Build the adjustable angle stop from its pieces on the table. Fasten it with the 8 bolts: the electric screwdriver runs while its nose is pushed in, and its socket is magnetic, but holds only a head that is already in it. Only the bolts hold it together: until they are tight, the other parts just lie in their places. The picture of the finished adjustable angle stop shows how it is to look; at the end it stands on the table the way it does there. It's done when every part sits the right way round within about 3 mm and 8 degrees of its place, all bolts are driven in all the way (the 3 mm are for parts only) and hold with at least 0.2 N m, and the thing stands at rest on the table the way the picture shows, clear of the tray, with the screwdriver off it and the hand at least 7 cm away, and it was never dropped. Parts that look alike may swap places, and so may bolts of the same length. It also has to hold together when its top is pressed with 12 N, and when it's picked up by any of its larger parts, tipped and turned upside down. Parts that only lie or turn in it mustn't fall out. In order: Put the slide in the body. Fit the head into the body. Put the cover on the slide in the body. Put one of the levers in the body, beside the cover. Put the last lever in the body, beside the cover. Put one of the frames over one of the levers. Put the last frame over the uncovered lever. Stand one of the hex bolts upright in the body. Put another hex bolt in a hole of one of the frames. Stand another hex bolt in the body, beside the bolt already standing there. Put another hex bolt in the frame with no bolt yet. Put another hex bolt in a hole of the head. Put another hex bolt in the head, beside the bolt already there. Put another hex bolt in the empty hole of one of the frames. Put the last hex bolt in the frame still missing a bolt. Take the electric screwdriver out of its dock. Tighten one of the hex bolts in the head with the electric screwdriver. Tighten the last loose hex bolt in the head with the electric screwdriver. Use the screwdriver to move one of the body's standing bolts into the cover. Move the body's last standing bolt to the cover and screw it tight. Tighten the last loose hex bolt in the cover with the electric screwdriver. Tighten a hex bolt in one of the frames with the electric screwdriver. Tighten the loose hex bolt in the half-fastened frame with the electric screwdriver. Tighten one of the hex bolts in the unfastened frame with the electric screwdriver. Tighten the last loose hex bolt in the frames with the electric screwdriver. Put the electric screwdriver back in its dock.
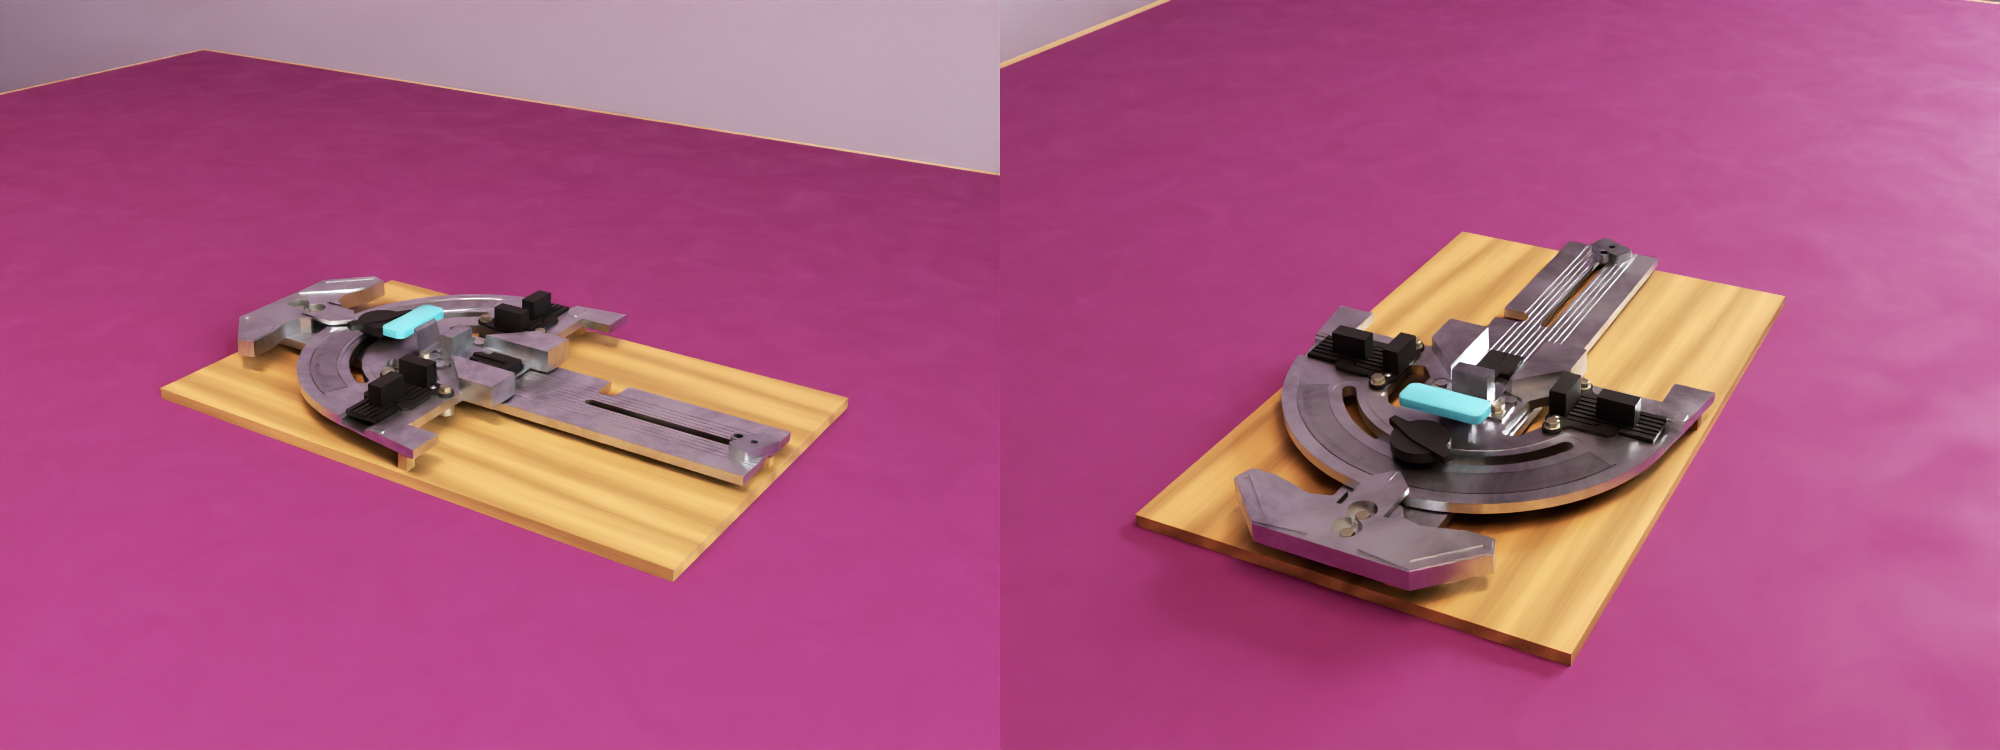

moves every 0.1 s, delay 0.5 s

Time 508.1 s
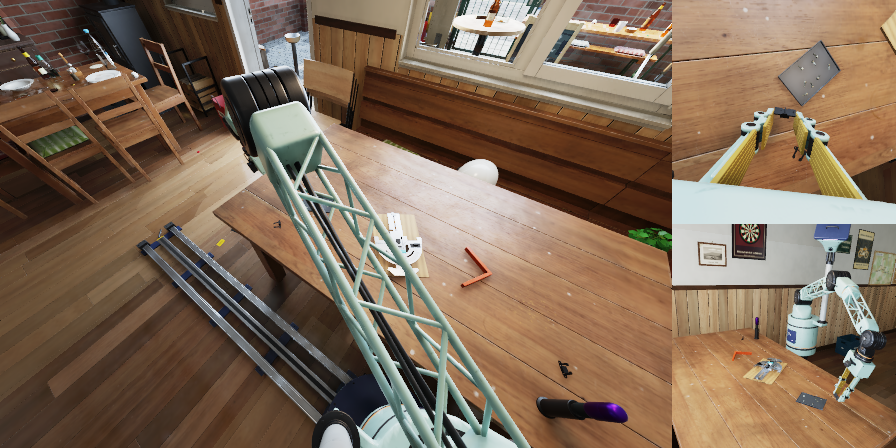C554 R449683429533594494564473428040e475547345 E534553

R538500481480475489500
R537501480479476489500
R536502481478477489500
R534503483477478489500
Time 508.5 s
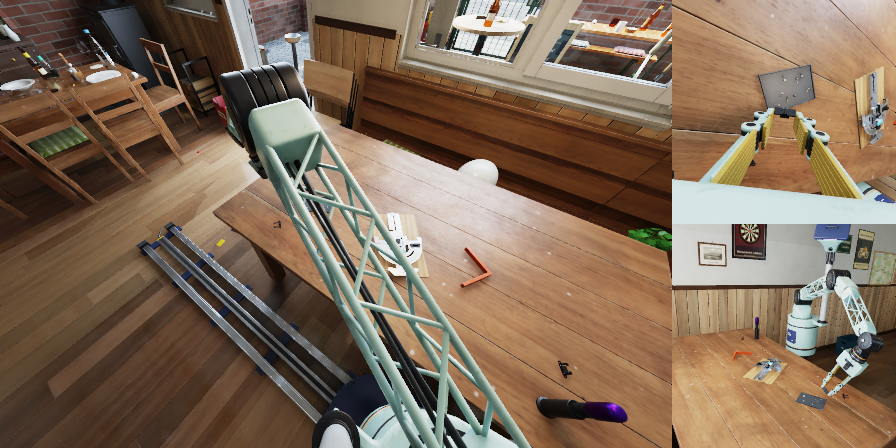C554 R465682422549587490581451467040e476546345 E534553

R534504483476479489500
R533505483475480489500
R532506482474481490500
R531508482474482490500
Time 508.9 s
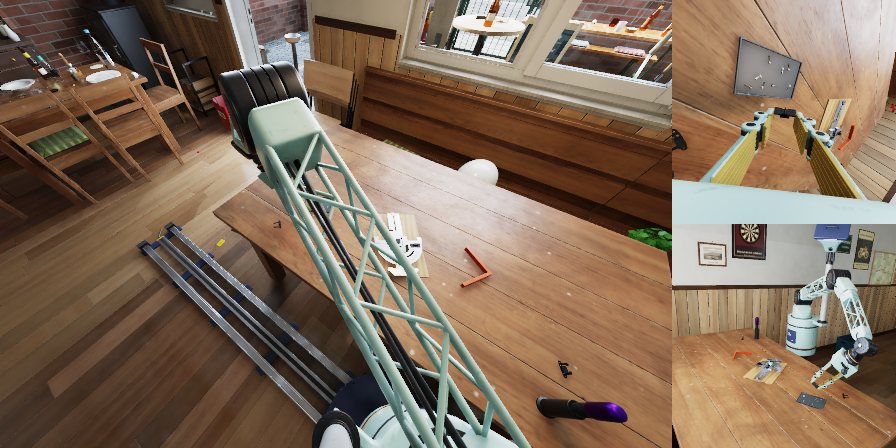C554 R483683413566574486575437521040e475547345 E534553

R531509482473482490500
R531509484472483490500
R531512484472485490500
R530515484472487490500
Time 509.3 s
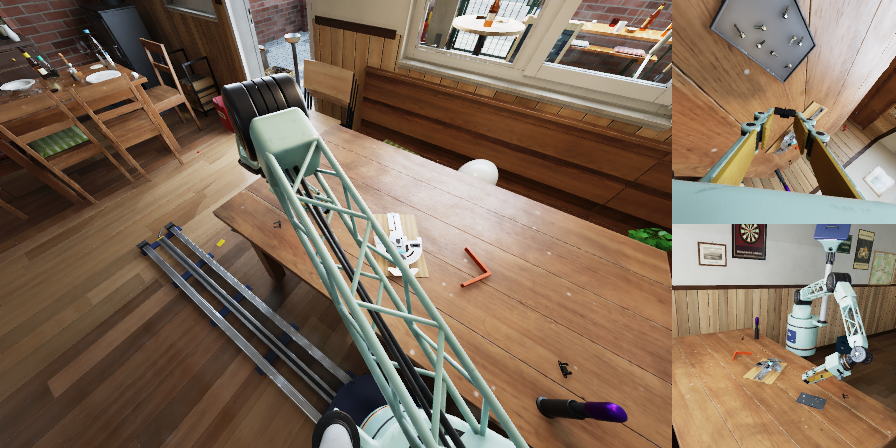C554 R495684406578561484557442559040e474552346 E534553

R527515485475489491500
R523514488479491492500
R517512491484494494500
R511509495490497496500
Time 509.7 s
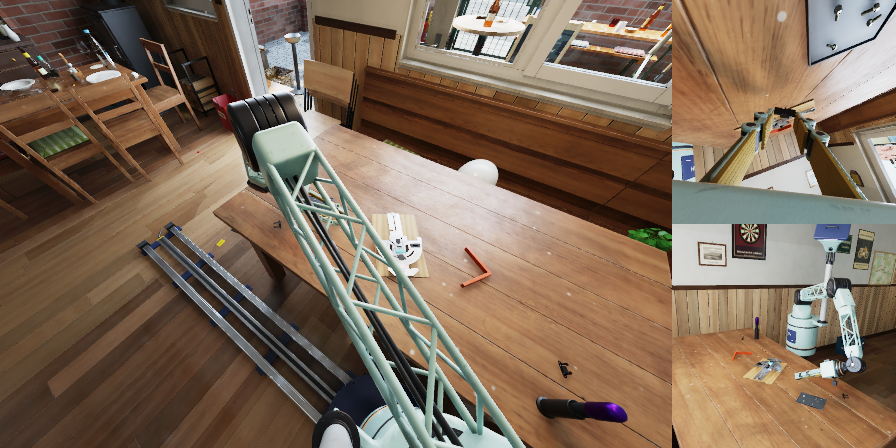C554 R509688399589543484532468589040e473561348 E534553

R506505497495499498500
hold
hold
R500500500
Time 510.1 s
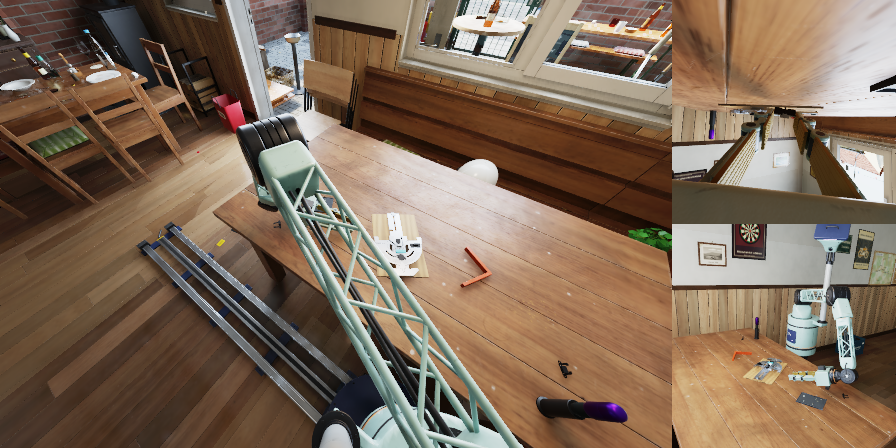C554 R519694393595528485517496599040e472572350 E534553

hold
hold
hold
hold
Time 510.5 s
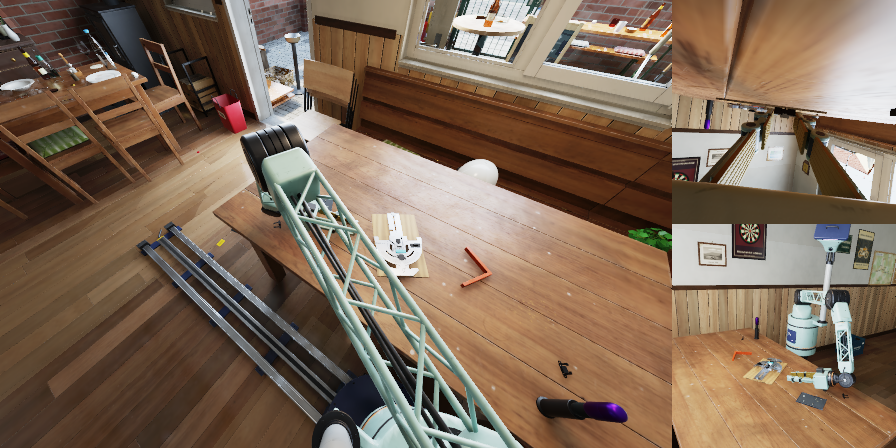C554 R520695393595526485516500599040e472574351 E534553

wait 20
R500501500
R499503500
R499505500
R500505499
R500504499
hold
R500502500500500501514
R500502500500500501511
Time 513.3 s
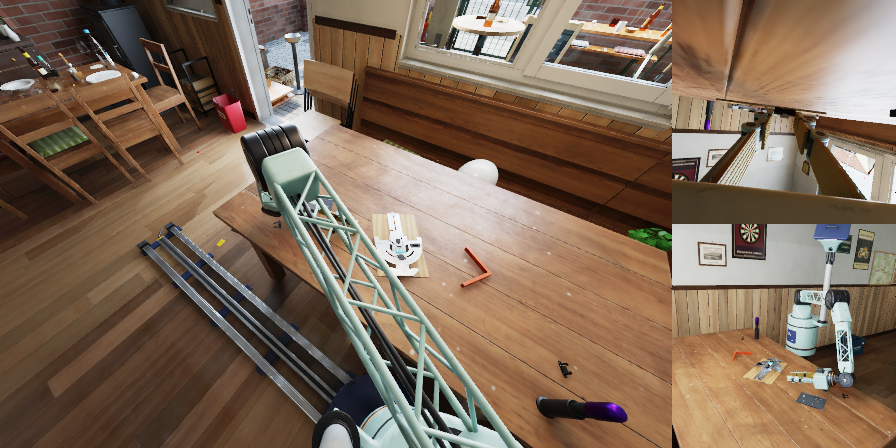C554 R520696393595526485516500599040e472576351 E534553

hold
hold
hold
hold
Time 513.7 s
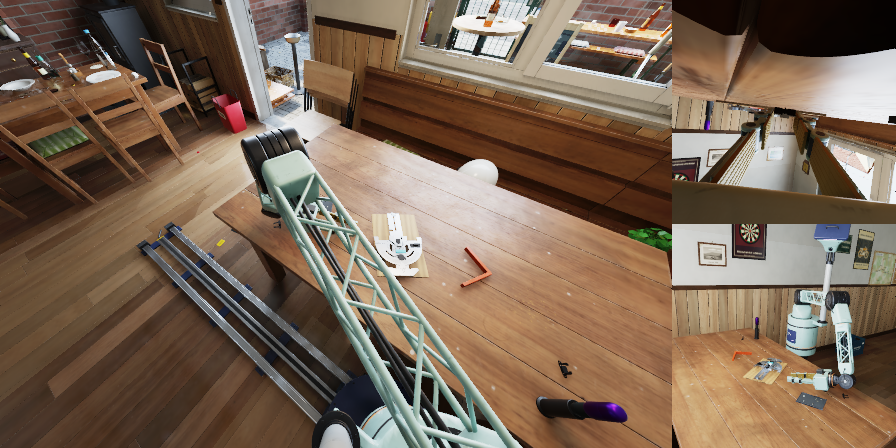C554 R520697393596525485516500599040e472576351 E534553

hold
hold
hold
hold
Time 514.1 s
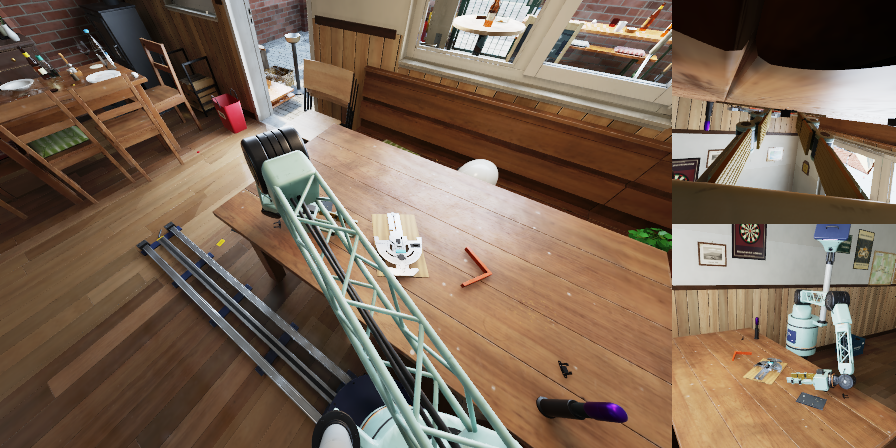C554 R520698393595526485516500599051e472576351 E534553

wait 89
R498498500
R494494501
R491490502502501502500
R490487502504505506500
R494486501508510511491
R499487501512516517500
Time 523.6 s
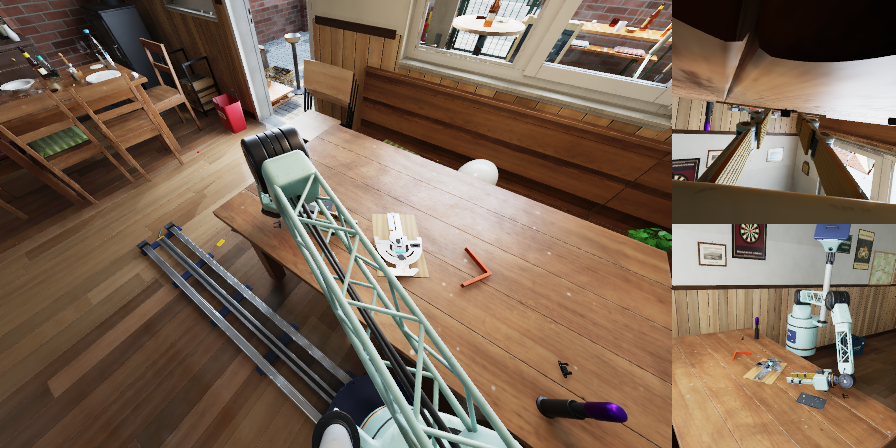C554 R519697393595526485516500599051e472576351 E534553

R502489501515520520500
R504491501516523521500
R504492501515524520500
R505493502514525519500
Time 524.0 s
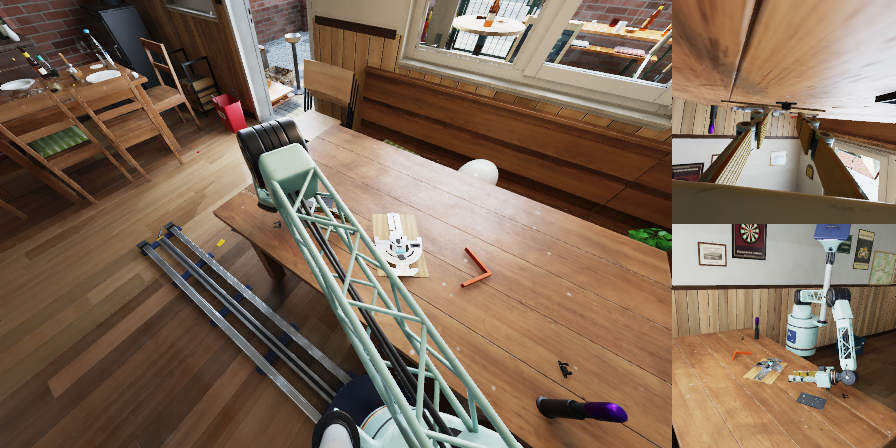C554 R516692393592535481522495597051e474567350 E534553

R505494502514526518500
R506494503514528517500
R506495503513529515500
R506496503512529514500
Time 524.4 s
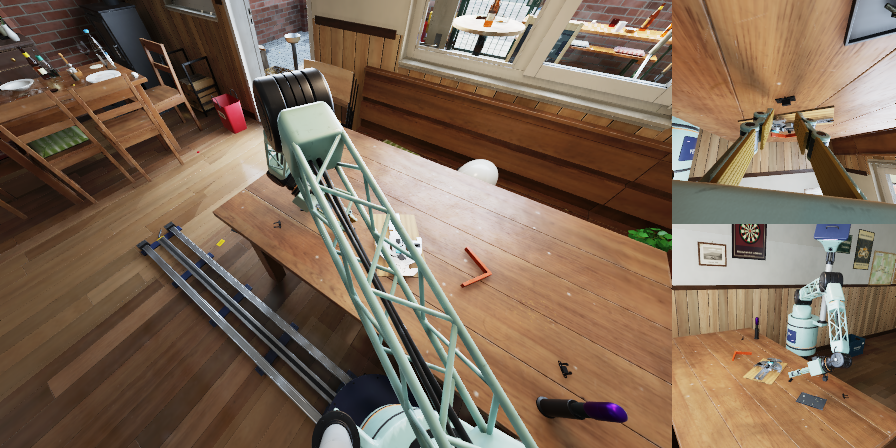C554 R517688394571563467553484583042e490545352 E534553

R506498502511529513500
R507499502511530512500
R506502503510530511500
R505503502508529510500
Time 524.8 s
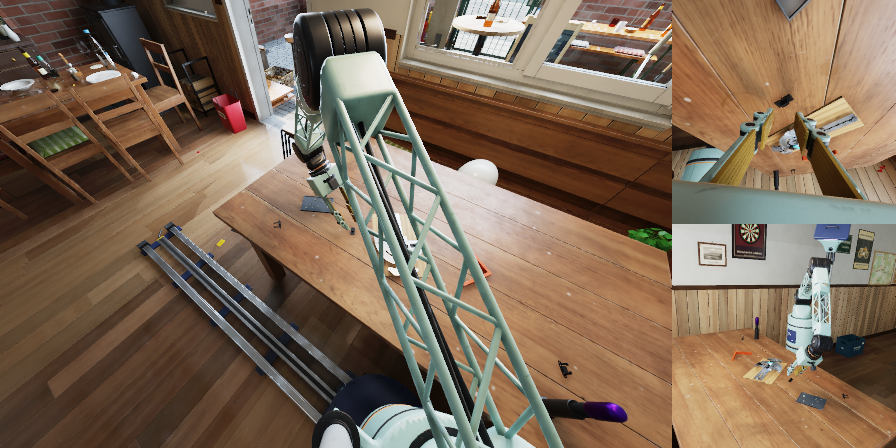C554 R519686395541583461583484553042e509528353 E534553

R504505502506524507500
R503504501504516505500
R501503501502509503500
hold
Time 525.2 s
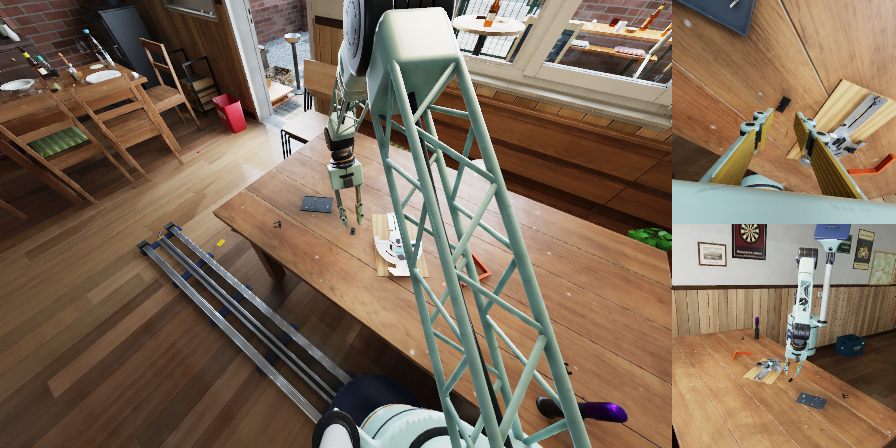C554 R522686396511593465599492511042e527517351 E534553

hold
hold
hold
hold
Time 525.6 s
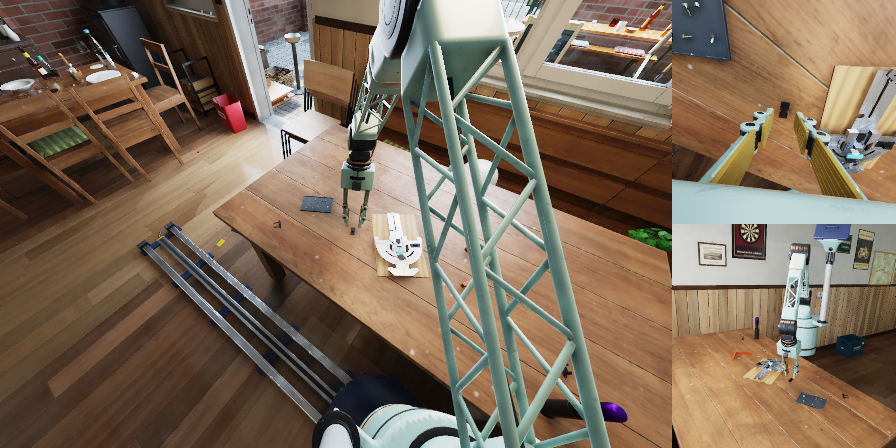C554 R523688396496595470599499485042e536514351 E534553

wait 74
R500502499500500500473
R500507498
R500511498
R500514497
R500513497
R500510498
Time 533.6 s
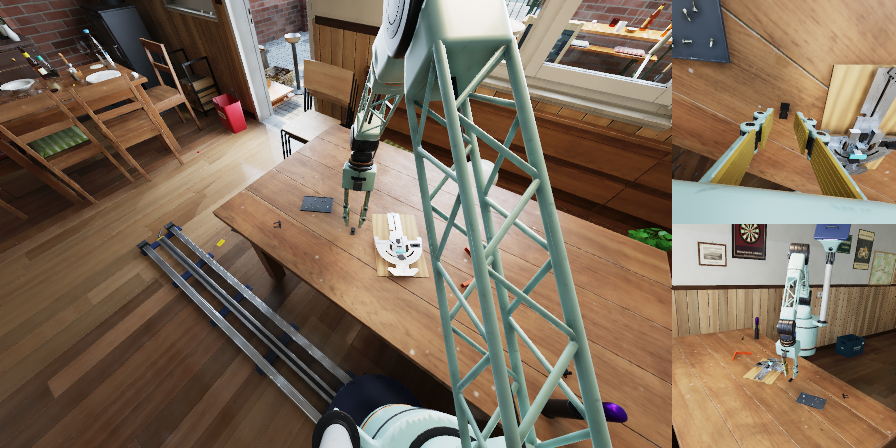C554 R523688396495595470599500484042e537514351 E534553

R500506499
hold
R499500499501500500485
hold
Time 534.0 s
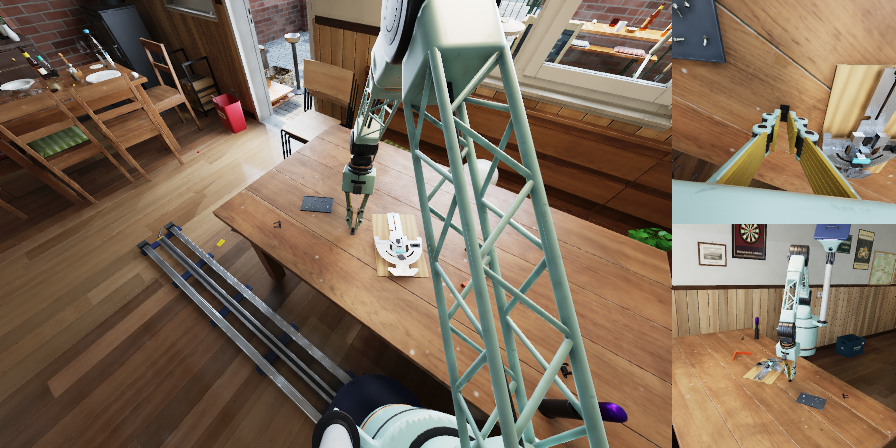C554 R523693395495595469599500484015e536517353 E534553

R500500500
hold
hold
hold
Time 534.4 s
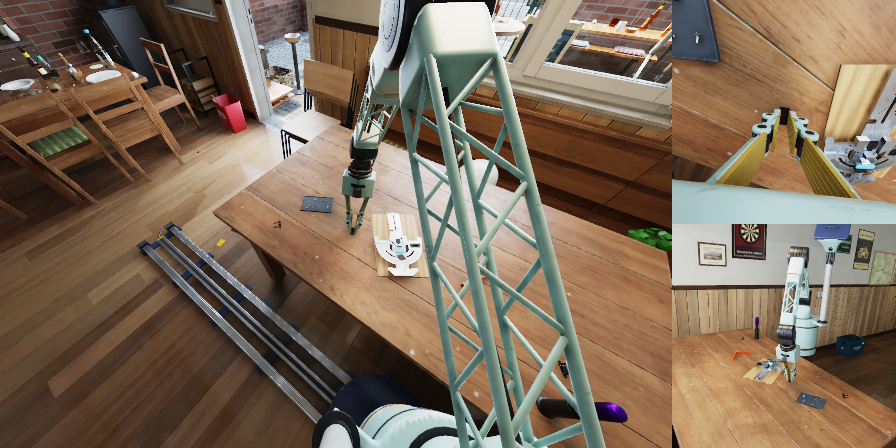C554 R523696395495595470599500484015e536518353 E534553

hold
hold
hold
hold
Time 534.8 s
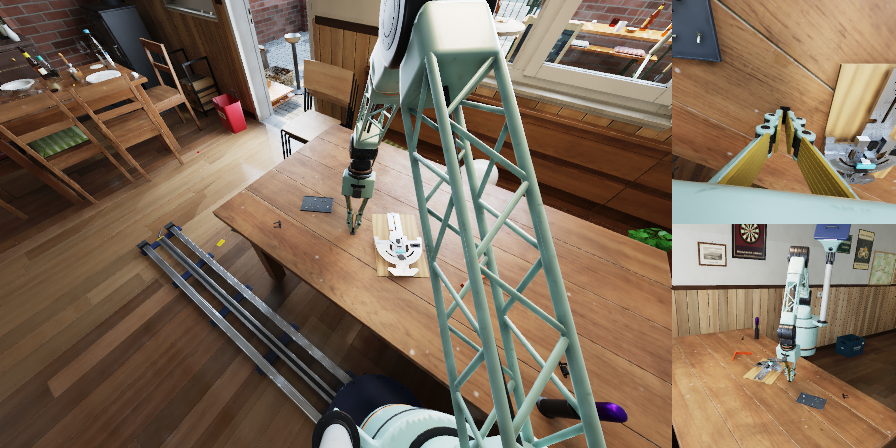C554 R523695395495595470599500484006e536518353 E534553

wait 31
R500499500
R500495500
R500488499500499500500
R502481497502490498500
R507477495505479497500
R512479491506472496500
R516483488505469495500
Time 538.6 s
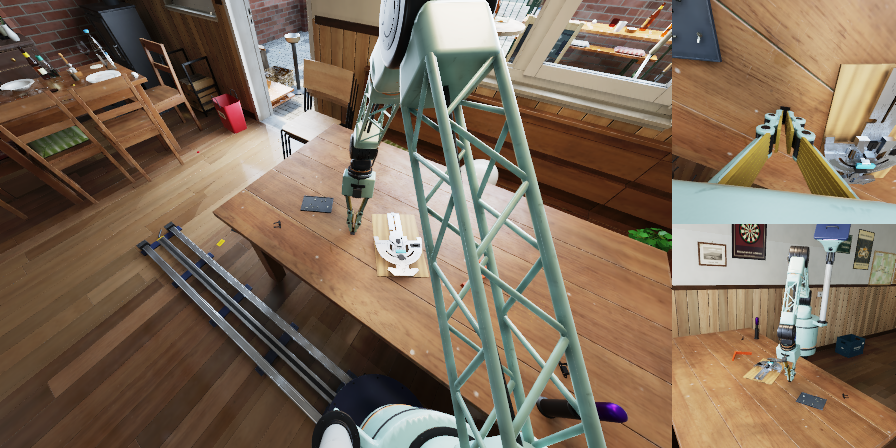C554 R523695395495595470599500484006e536517353 E534553

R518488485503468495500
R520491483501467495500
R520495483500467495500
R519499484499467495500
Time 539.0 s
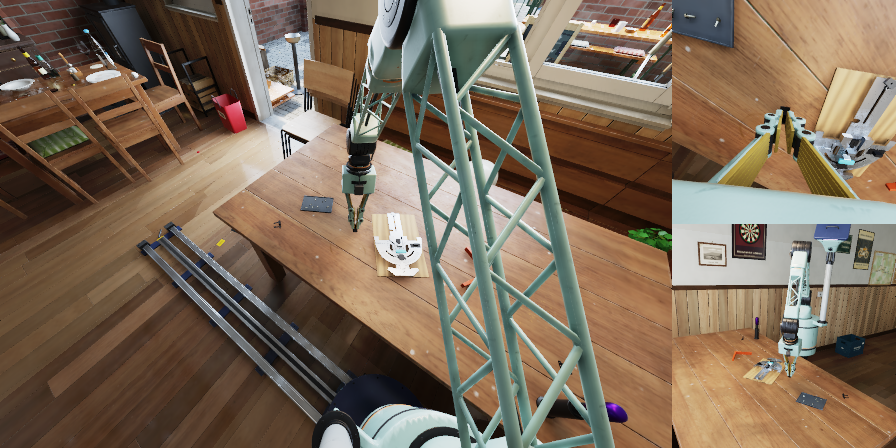C554 R526686392504597477599498511008e533507346 E534553

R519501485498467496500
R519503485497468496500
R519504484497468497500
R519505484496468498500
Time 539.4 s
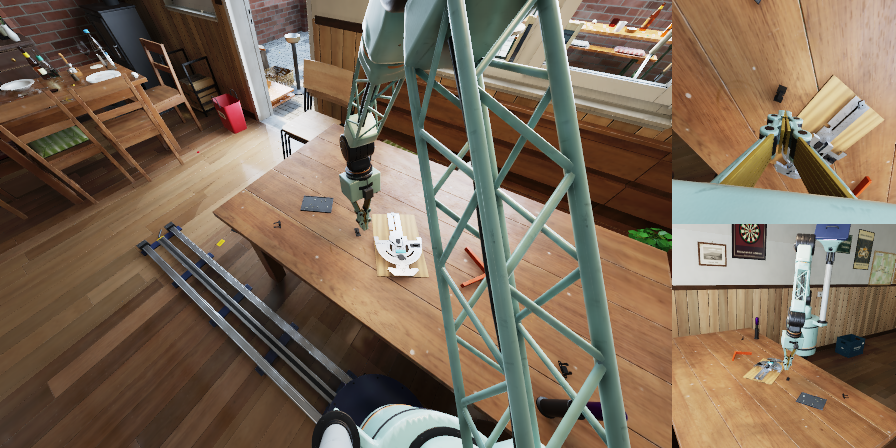C554 R534682385518597486583493556000e531498339 E534553

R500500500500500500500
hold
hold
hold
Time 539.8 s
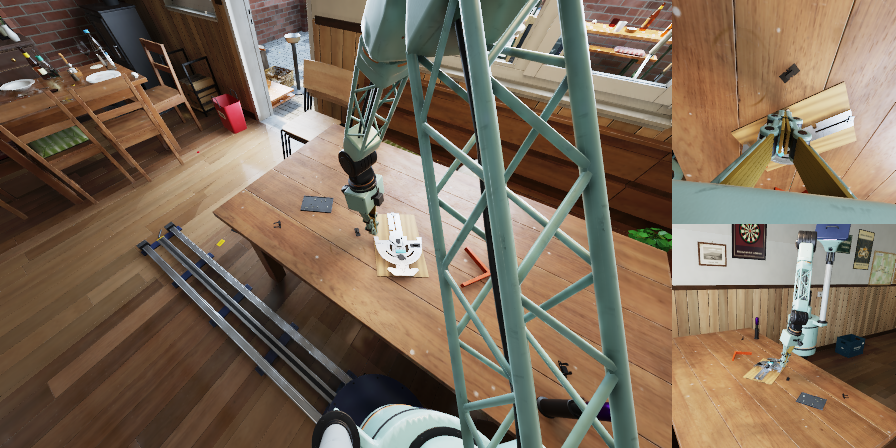C554 R544684378527596496540493591000e530494336 E534553

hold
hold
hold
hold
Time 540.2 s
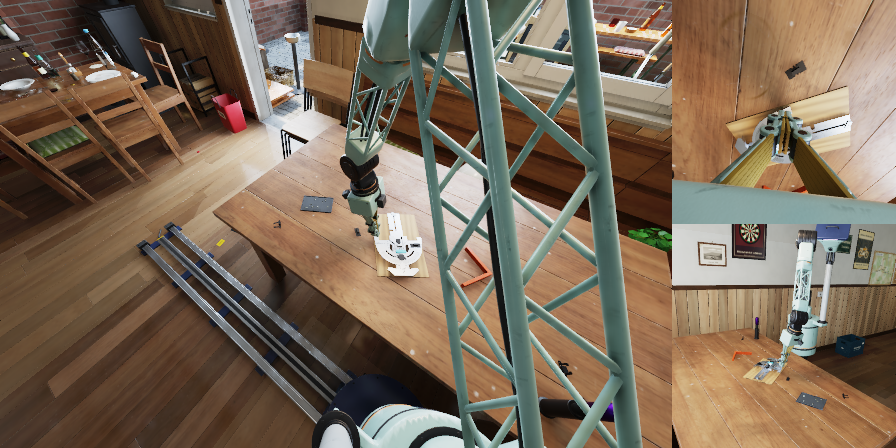C554 R543684379527596495545492589000e530494336 E534553

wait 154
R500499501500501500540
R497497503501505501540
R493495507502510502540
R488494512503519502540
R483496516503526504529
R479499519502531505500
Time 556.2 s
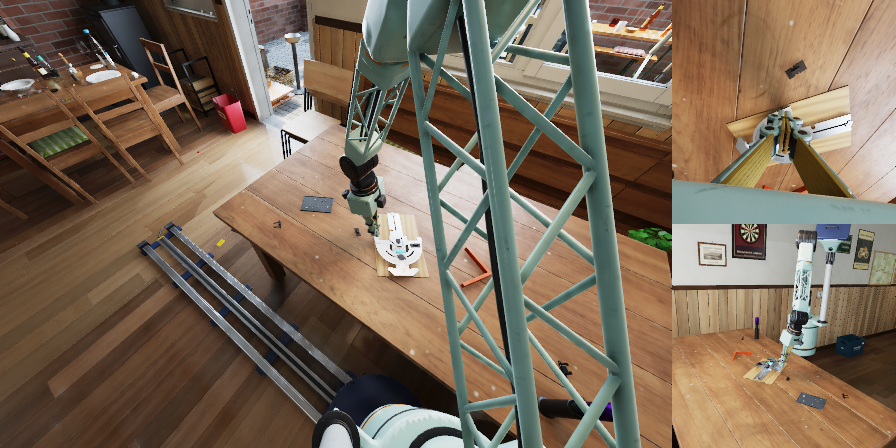C554 R543683379526596495546492588000e530494336 E534553

R478503520501532506500
R479510518500531507500
R484514515499528507500
R489514512499521505500
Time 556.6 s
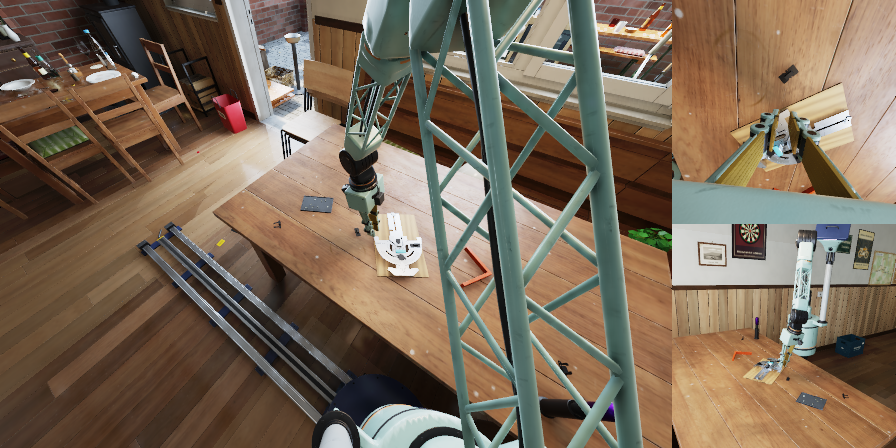C554 R539681383523597493564491576034e530494336 E534553

R494512507499512504500
R498507502500505503500
R500502501
hold
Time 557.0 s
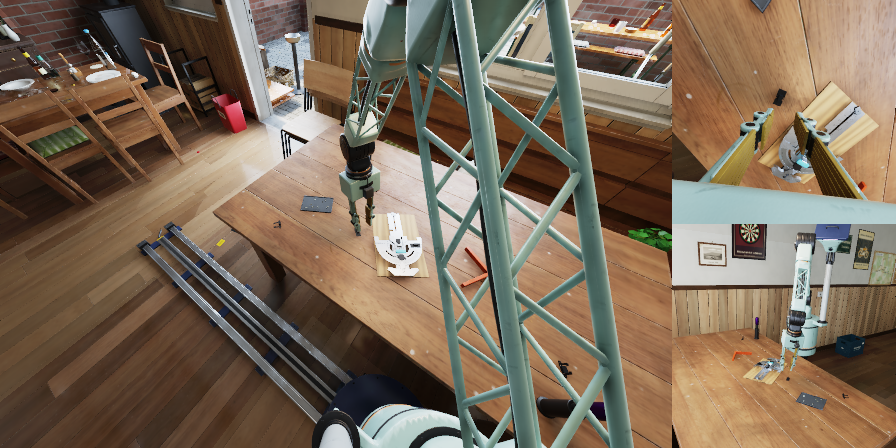C554 R529684391509598485594497534042e532501342 E534553

hold
R500500499500500500500
hold
hold
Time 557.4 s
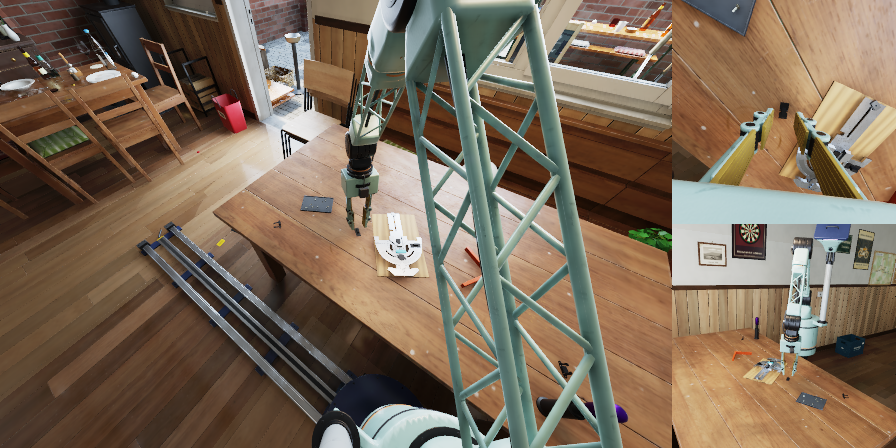C554 R527687393504598483597500523042e534505345 E534553

hold
hold
hold
hold
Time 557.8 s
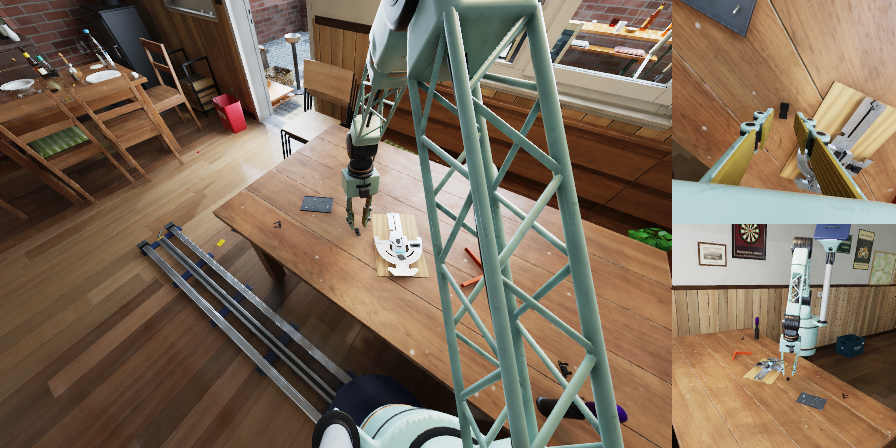C554 R527687393504598483597500523042e534505345 E534553

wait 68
R500501500500500500473
R500504500
R500509500
R500513500
R500515499500500499500
R500513499
R500510499
R501506499
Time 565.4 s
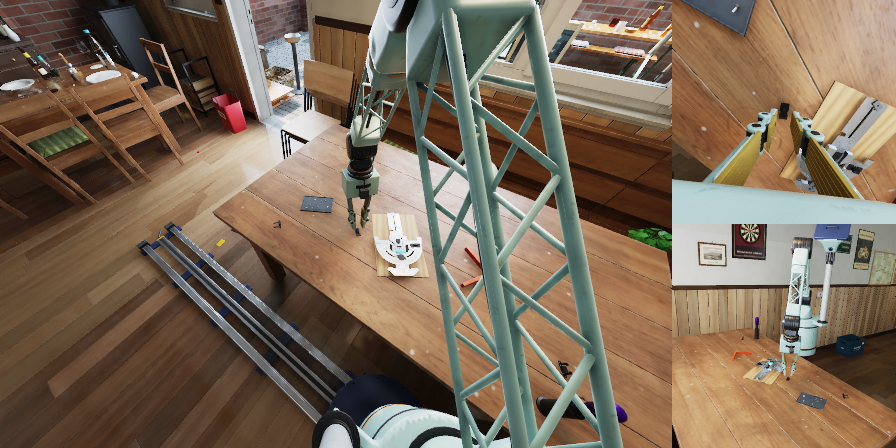C554 R527689393504598483597500523014e534506346 E534553

R500502499500500500485
hold
hold
hold
